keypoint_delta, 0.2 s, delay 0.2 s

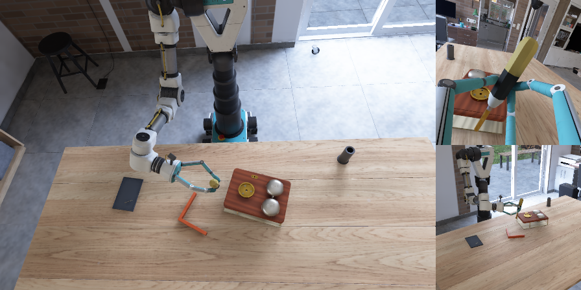R -86 856 318, 92 18 -35, -39 26 -88, 18, tips 0 -25 198, 5 9 195, -5 9 195. Base. Camera 1808, -8 86 50, 100 9 0

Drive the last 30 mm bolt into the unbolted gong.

R443504519480521452458537462t500533488i478481487m522481487 B500500500
